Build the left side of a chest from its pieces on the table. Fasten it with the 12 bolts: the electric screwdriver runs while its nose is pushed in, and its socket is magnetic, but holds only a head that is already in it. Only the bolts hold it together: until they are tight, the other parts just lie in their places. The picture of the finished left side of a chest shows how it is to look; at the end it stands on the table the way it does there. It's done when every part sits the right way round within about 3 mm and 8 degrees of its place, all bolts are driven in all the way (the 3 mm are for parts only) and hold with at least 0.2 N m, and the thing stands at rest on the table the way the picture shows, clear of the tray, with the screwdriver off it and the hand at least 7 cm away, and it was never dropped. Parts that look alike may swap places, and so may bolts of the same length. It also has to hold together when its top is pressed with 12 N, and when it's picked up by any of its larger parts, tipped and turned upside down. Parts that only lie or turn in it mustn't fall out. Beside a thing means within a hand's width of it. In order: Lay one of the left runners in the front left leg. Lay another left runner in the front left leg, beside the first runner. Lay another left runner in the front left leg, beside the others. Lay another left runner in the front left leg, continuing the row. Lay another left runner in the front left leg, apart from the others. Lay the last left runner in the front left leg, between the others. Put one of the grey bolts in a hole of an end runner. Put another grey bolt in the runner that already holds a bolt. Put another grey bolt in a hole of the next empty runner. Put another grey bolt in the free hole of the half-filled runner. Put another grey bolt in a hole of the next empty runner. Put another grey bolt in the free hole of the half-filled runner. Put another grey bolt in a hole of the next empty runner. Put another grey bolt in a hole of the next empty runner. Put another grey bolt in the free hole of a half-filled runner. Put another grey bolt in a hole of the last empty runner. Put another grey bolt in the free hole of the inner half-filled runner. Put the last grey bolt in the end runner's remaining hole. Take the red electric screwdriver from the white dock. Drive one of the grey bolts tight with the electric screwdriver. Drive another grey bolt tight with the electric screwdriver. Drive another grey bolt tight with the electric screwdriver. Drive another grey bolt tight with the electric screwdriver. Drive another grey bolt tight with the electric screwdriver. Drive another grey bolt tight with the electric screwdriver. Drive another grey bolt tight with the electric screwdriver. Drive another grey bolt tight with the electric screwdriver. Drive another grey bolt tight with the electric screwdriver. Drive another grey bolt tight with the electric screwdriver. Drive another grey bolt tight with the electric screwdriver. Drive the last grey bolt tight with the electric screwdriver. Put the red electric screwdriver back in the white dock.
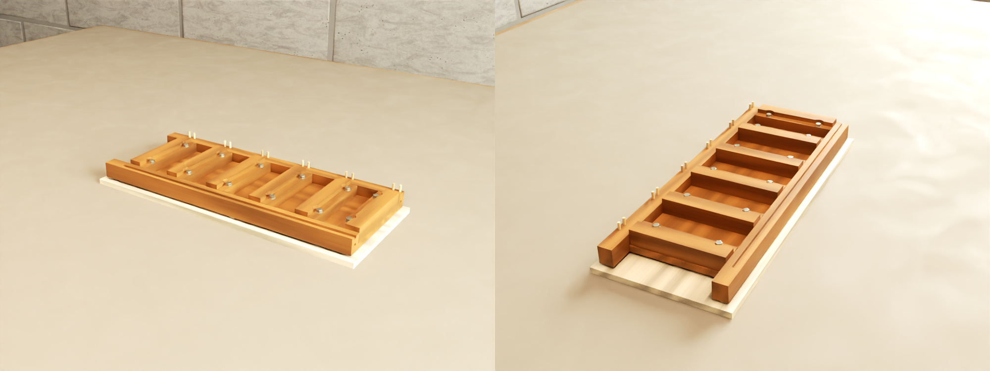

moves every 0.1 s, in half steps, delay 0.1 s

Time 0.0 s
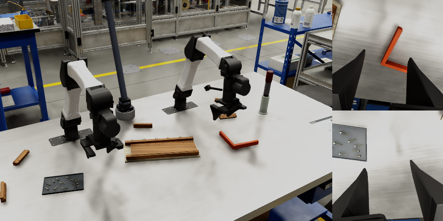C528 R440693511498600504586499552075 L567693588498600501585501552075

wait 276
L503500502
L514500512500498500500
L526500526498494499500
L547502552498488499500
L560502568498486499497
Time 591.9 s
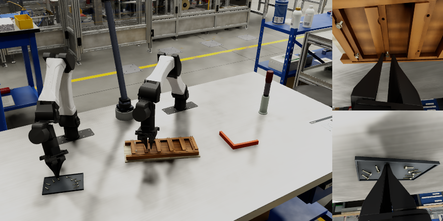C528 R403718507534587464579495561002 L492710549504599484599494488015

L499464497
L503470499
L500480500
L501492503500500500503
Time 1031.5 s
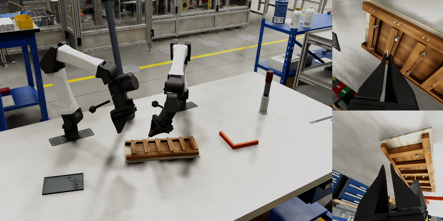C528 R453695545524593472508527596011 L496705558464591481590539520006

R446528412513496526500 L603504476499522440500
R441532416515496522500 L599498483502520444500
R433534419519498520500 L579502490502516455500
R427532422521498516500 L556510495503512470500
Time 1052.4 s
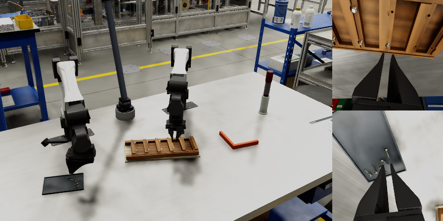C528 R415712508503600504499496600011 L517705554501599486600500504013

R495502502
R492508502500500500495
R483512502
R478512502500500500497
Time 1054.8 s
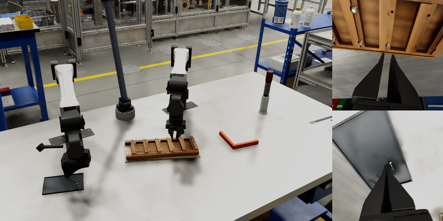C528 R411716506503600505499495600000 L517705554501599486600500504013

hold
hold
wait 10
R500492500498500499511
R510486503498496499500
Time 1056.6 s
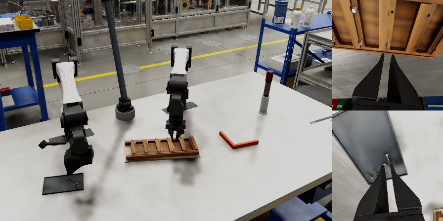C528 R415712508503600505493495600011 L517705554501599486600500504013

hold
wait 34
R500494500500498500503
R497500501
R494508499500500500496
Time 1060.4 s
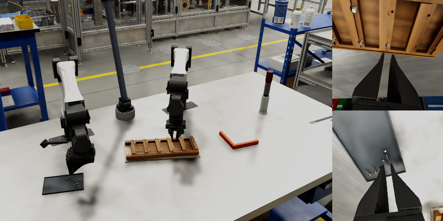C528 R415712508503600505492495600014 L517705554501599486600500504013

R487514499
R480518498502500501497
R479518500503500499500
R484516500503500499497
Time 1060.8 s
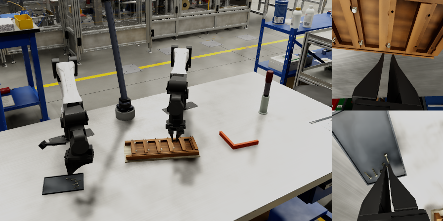C528 R412714507503600505492495600004 L517705554501599486600500504013

R488514500
R496512500
R499510502
R500510500
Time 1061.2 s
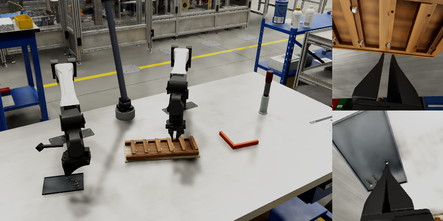C528 R411716507503600506492495600000 L517705554501599486600500504013

R497512501
R498514499
R499512497500500500500
R501508494
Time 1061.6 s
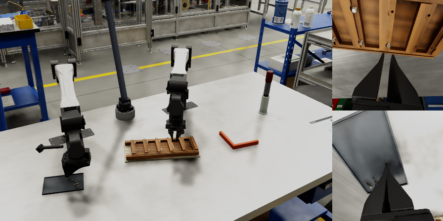C528 R410718507503600506493495600000 L517705554501599486600500504013

R502504492
R503504490
R503504490
R499504493
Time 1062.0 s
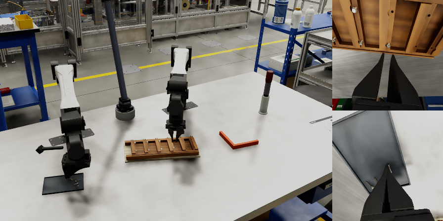C528 R411718506503600505492495600000 L517705554501599486600500504013

R500502496
R500498496
R500490496
R500484496498500499500
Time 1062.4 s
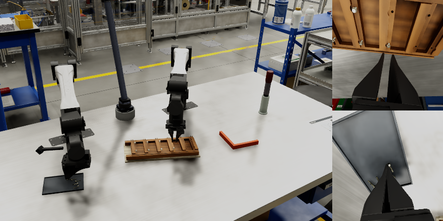C528 R411717505503600505493495600000 L517705554501599486600500504013

R499484497
R499486497
hold
hold
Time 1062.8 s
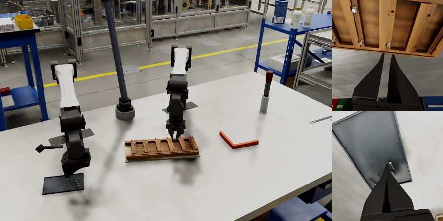C528 R411715505503600505493495600000 L517705554501599486600500504013

hold
R499492497
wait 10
R500492500498498499514
R511484509500484500511
R522478522500470500500
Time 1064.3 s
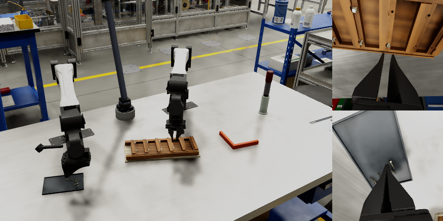C528 R411715505503600504491496600010 L517705554501599486600500504013

R522482522500474500500
hold
hold
hold
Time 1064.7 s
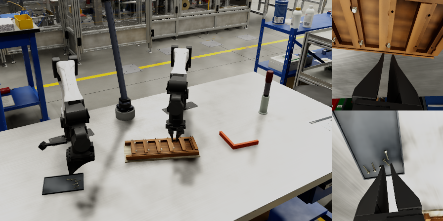C528 R415712507503600504478496598011 L517705554501599486600500504013

hold
R497498505502498501500
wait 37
R498500503502500501503
R495504502
R492508498502500501497
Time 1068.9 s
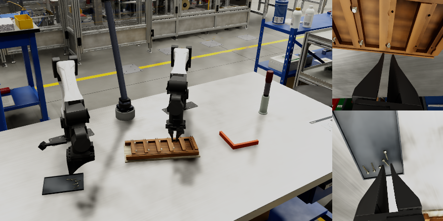C528 R414712507503600505478496597014 L517705554501599486600500504013

R485516498502500501495
R481522496
R483520497500500500497
R487516495
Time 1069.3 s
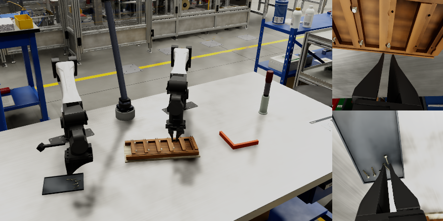C528 R412714507503600505478495597008 L517705554501599486600500504013

R490514497
R497510498502500501504
R497510501
R496512500500500500504
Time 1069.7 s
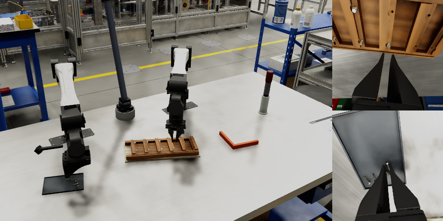C528 R411716506503600506478495597002 L517705554501599486600500504013

R498512499500500500504
R498512499500500500490
R500508496
R501506494
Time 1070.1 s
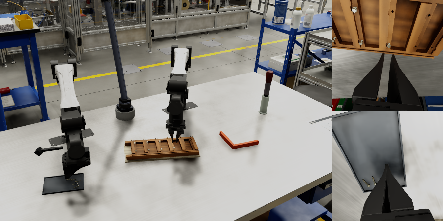C528 R411718506503600506478495598000 L517705554501599486600500504013

R501506489
R502506488498500499500
R503504490
R498504495502500501500
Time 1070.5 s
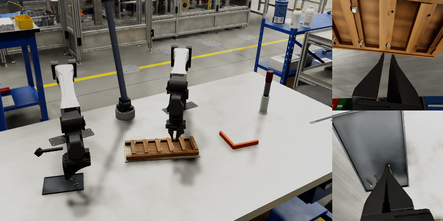C528 R411718505504600504478496598000 L517705554501599486600500504013

R500502496
R501498494
R500490496
R503482495498500499500
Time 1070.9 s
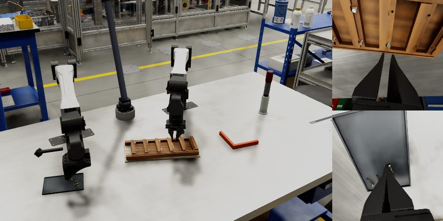C528 R411717504503600505478496597000 L517705554501599486600500504013

R500484496
R497486496
hold
hold
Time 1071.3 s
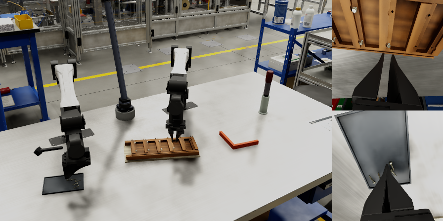C528 R411715504503600505478495598000 L517705554501599486600500504013

hold
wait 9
R500492500498500499514
R511484509498494499511
R524478523500488500500
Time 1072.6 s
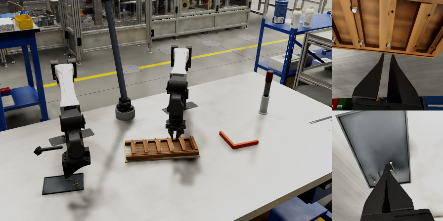C528 R412714504503600504477496597012 L517705554501599486600500504013

R523480524502488501500
R513490517503492499500
hold
hold
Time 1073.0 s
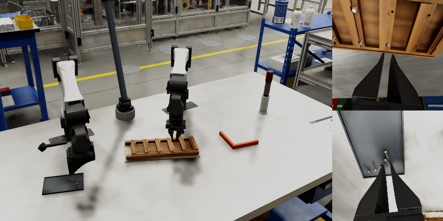C528 R415712507503600505472496596011 L517705554501599486600500504013

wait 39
R500498504500500500503
R498502503
R493506501502500501496
R489512496
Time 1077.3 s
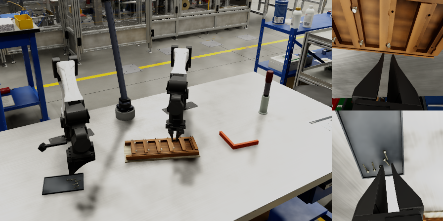C528 R415712507503600505472496596014 L517705554501599486600500504013

R482518495500500500497
R481520494
R484518496502500501497
R489514496
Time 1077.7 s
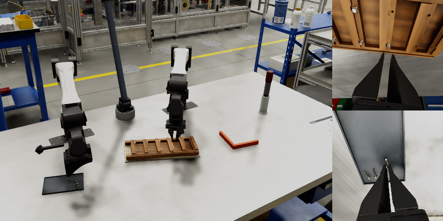C528 R412715506503600505472496596000 L517705554501599486600500504013

R494512499
R496510500
R498512499
R498512499
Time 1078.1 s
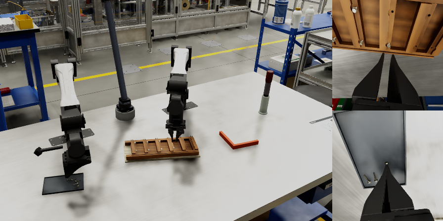C528 R411716505503600505472496596000 L517705554501599486600500504013

R496514500
R497512498
R498508495
R500506491500500500500
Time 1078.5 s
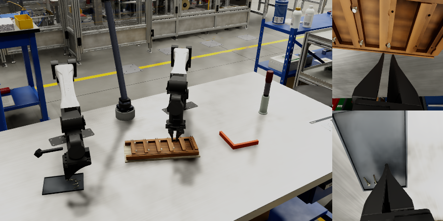C528 R411718505503600505472496596000 L517705554501599486600500504013

R501506489
R500506491
R499504493
R498502495
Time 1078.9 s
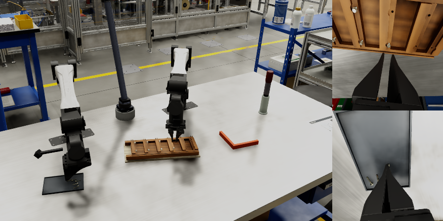C528 R411718504503600505472496596000 L517705554501599486600500504013

R498500495
R501494494
R501486494
R500484496498500499500
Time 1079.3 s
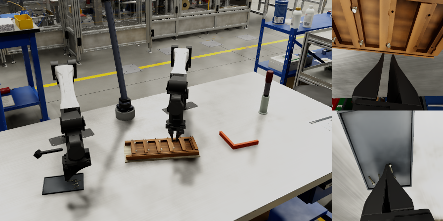C528 R411716503503600505472496596000 L517705554501599486600500504013

R501488498
R497490501
hold
hold
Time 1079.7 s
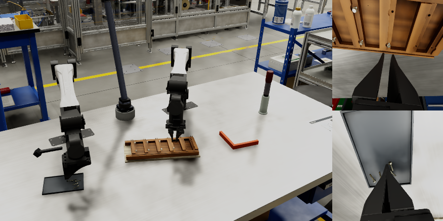C528 R411715503503600505472496596000 L517705554501599486600500504013

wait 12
R506490506500494500511
R520480521500480500500
R525478525500474500500
R519486520500480500500
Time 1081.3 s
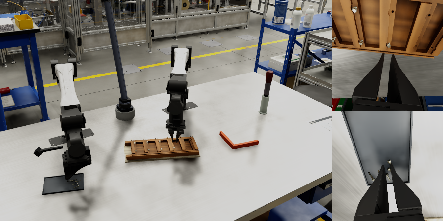C528 R413714504503600505467496594011 L517705554501599486600500504013

hold
hold
R497500505502500501500
hold
hold
R499498506
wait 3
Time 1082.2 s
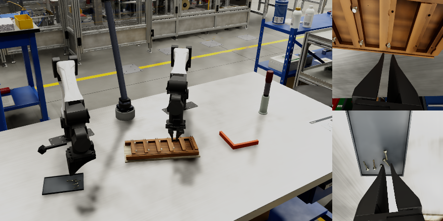C528 R415712506503600505460497591011 L517705554501599486600500504013

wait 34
R498500503502500501503
R496504503
R496508500502500501496
R489516496
R481520494
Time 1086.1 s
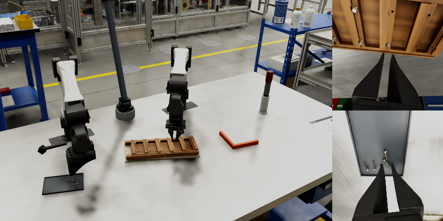C528 R415713506503600505460496592007 L517705554501599486600500504013

R482520495500500500497
R487516495
R491512495
R495510497
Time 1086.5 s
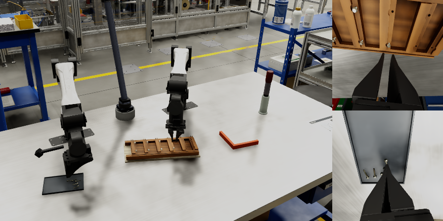C528 R412716505503600505460496592000 L517705554501599486600500504013

R498510499
R497510501
R496512500
R500514500
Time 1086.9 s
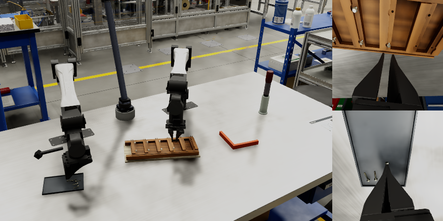C528 R412717504503600505460496592000 L517705554501599486600500504013

R500510496
R498506492500500500500
R502506492
R501506489
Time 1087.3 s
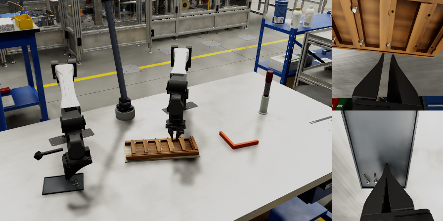C528 R412718504503600505460497592000 L517705554501599486600500504013

hold
R501506494
R500502496
R498498495
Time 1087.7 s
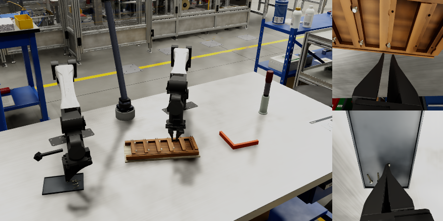C528 R412718502503600505460497592000 L517705554501599486600500504013

R502492497
R502486497500500500500
R499486497
R499488497
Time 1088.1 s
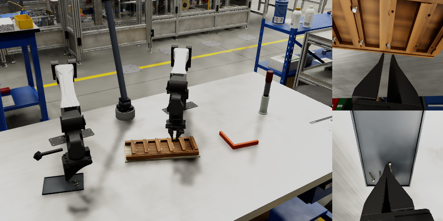C528 R412716502503600505460497592000 L517705554501599486600500504013

hold
R502494497498500499500
hold
hold
R500494500
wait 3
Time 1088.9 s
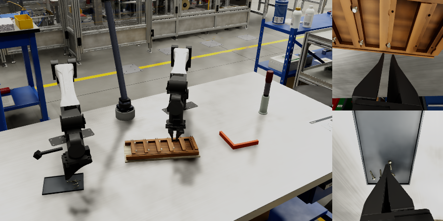C528 R412715502503600505460497592000 L517705554501599486600500504013

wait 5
R500494500498500499511
R508490509500500500500
R522482526502498501500
R521482528502498501500
R513488517
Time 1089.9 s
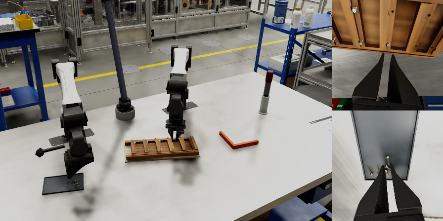C528 R415713505503600505459496591011 L517705553501599486600500504013

hold
hold
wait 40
R498502503502500501503
R496506500
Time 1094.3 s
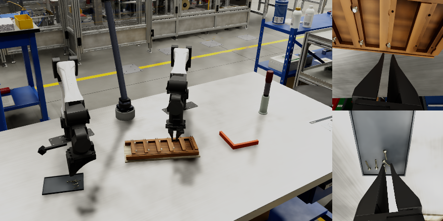C528 R416712505503600505459497591014 L517705553501599486600500504013

R495512497502500501496
R487518495
R482520492501500498497
R482516492
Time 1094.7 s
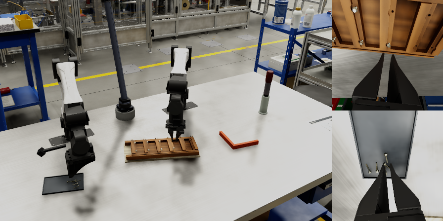C528 R414715504503600505459496591003 L517705553501599486600500504013

R487514495500500500497
R494512499
R497512501
R498510499
